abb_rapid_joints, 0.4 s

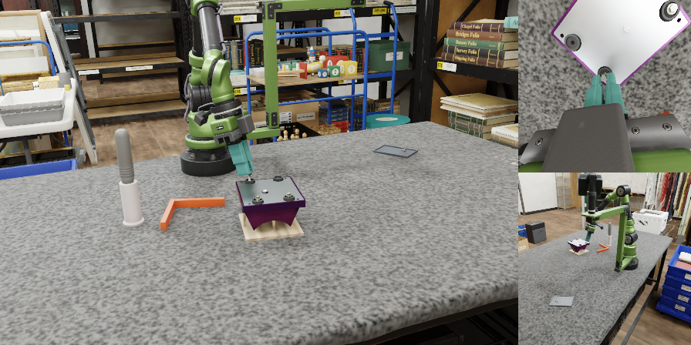R joints 1 11 -7 122 10 46 -80, 372 -1 114, 19 19 -96, 70 -71 0, 8. Camera 1345 -289 467, -89 29 -34, 33 94 -4
MoveAbsJ [0.9,11.2,-6.9,121.6,9.7,46.0,-80.2], vmax, fine, tool0;
g_MoveTo 7.8;

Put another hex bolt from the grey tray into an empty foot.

MoveAbsJ [1.0,11.7,-6.8,121.9,10.2,45.2,-80.4], vmax, fine, tool0;
g_MoveTo 0.0;
